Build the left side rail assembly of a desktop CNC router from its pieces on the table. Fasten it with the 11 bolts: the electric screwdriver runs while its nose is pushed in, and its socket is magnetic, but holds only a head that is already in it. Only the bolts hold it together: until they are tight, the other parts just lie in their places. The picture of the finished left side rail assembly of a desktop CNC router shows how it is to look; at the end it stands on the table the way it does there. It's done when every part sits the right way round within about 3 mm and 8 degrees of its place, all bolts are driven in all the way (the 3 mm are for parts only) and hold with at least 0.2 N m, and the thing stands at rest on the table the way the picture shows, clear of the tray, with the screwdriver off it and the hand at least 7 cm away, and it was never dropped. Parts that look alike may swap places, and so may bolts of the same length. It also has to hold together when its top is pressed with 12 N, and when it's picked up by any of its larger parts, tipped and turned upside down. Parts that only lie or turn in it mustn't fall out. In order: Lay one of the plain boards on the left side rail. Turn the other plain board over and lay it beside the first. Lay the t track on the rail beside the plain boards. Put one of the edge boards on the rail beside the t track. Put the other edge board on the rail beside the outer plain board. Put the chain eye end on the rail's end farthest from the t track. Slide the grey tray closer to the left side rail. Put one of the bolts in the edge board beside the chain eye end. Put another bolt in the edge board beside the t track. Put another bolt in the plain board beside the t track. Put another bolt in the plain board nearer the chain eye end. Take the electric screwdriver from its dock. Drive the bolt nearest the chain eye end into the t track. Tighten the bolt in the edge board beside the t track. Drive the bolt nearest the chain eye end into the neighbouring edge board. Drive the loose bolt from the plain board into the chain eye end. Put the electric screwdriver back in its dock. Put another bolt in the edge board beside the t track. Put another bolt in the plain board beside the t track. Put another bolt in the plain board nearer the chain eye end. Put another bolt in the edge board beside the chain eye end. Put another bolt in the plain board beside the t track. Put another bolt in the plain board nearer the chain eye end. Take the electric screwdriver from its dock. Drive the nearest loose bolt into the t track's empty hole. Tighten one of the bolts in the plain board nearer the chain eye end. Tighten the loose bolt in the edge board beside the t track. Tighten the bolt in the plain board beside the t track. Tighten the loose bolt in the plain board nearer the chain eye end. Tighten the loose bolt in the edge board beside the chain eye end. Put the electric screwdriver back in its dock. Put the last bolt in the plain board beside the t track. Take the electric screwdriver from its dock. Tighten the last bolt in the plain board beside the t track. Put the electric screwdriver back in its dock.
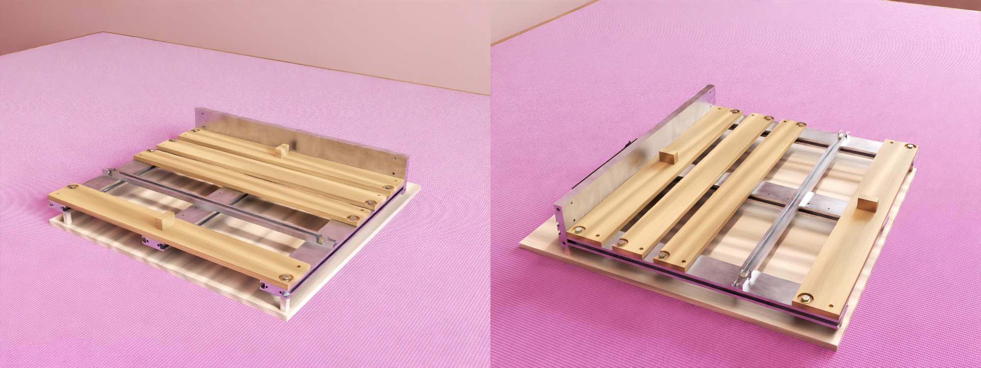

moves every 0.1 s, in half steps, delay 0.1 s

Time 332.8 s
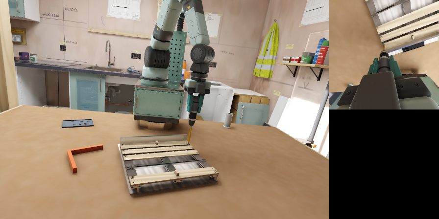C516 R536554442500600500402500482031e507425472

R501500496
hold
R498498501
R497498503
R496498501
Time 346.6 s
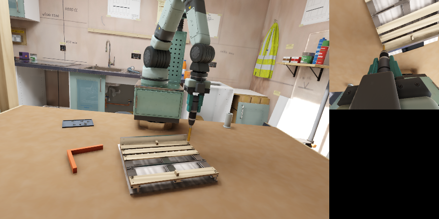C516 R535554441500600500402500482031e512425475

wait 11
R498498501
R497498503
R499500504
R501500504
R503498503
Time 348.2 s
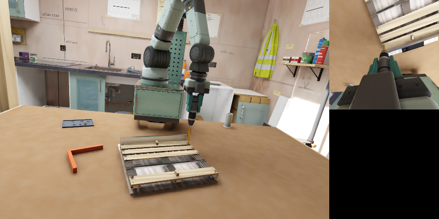C516 R535554442500600500402500482031e512425475

R504498499
R505498496
R503500497
R503500495
R500498494
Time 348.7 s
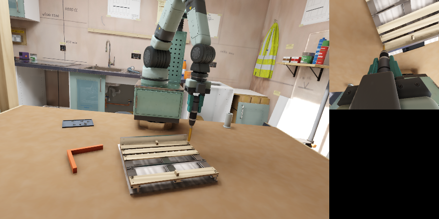C516 R536554442500600500402500482031e512425475

R498498494
R499498496
R497498497
R495500497
R494500500
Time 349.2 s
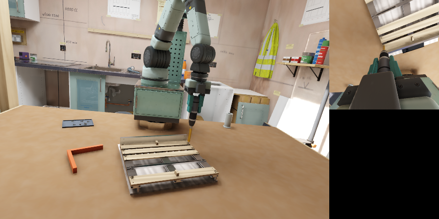C516 R536554440500600500402500482031e512425474

R494498502
R497498503
R497498503
R497498505
R499498504
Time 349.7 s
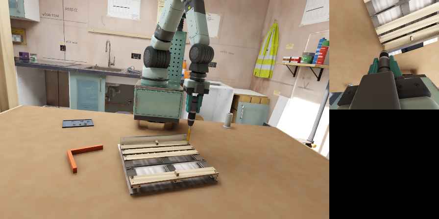C516 R534554441500600500402500482031e511425475

R502500506
R504500505
R503498503
R502498501
R502498499
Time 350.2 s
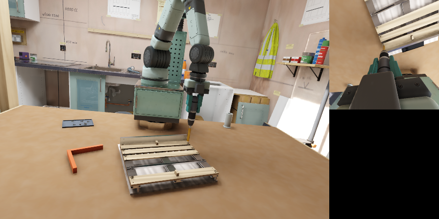C516 R535554442500600500402500482031e512425475

R501498498
R501498496
R501500496
R503500497
R501498498
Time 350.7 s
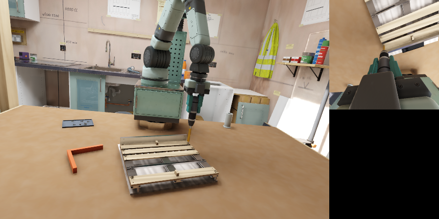C516 R535555441500600500402500482031e512425475

R500498500
hold
R499498502
hold
R500500500
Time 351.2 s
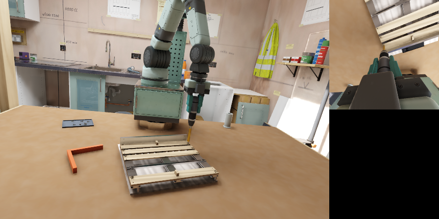C516 R535554441500600500402500482031e512425475

hold
hold
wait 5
R500494500
R500492500
R500492500
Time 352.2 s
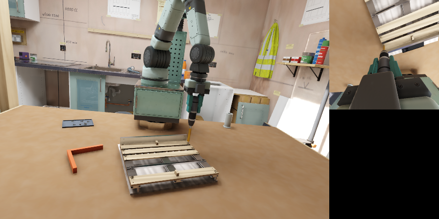C516 R535554441500600500402500482031e512425475

R500492500
R500492500
R500492500
R500492500
R500494500
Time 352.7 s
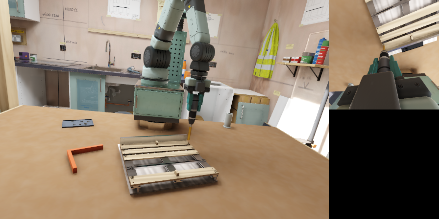C516 R535552441500600500402500482031e511424476

R500496500
hold
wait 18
R500506500
R500514500
R500508500
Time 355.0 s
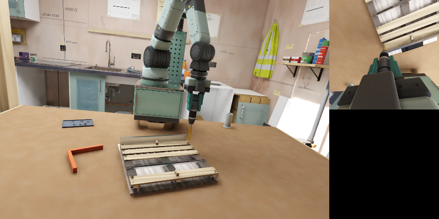C516 R535553441500600500402500482031e511424476

R500496500
hold
hold
R500500500
hold
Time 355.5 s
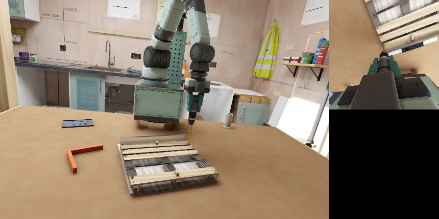C516 R535553441500600500402500482031e511424476

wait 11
R498498499
R496500499
R496500501
R499498504
R502498506
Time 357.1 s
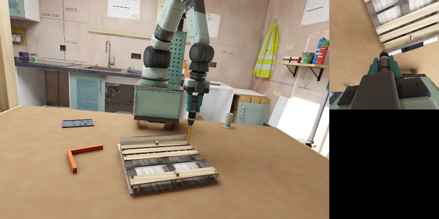C516 R535554441500600500402500482031e511425475

hold
R503498503
R504498501
R506500498
R505500496
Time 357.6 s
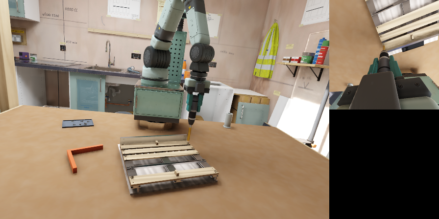C516 R535554442500600500402500482031e512424476

R503498497
R503498495
R500498494
R498498494
R499498496
